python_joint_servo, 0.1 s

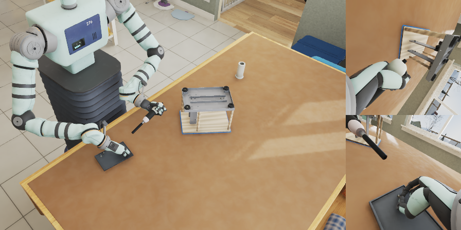R joints 16 35 -30 98 53 -54 43, 456 -163 761, -6 36 -93, 98 18 1, 0, tips 16 34 89, 17 45 91, 5 38 52. L joints 41 22 -75 96 111 107 50, 499 67 888, 94 3 35, -33 -23 91, 0, tips 30 -55 85, 16 -29 61, 5 -29 60. Torso joints 279. Base. Camera 1162 -674 1892, -44 54 -72, 77 64 1
right.servo_j([0.276, 0.618, -0.521, 1.711, 0.918, -0.949, 0.758])
right.gripper.move(0.000)
right.move_thumb(0.016, 0.034, 0.089)
right.move_index(0.017, 0.045, 0.091)
right.move_middle(0.005, 0.038, 0.052)
left.servo_j([0.721, 0.382, -1.303, 1.683, 1.942, 1.872, 0.869])
left.gripper.move(0.000)
left.move_thumb(0.030, -0.055, 0.085)
left.move_index(0.016, -0.029, 0.061)
left.move_middle(0.005, -0.029, 0.060)
torso.move(0.279)
base.move(0.000, 0.000, 0.000)

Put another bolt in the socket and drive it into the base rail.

right.servo_j([0.216, 0.539, -0.466, 1.750, 0.742, -1.000, 0.927])
right.move_thumb(0.016, 0.038, 0.087)
right.move_index(0.017, 0.041, 0.089)
left.servo_j([0.710, 0.372, -1.312, 1.650, 1.980, 1.827, 0.962])
left.move_thumb(0.028, -0.063, 0.080)
left.move_index(0.018, -0.038, 0.041)
left.move_middle(0.005, -0.040, 0.047)
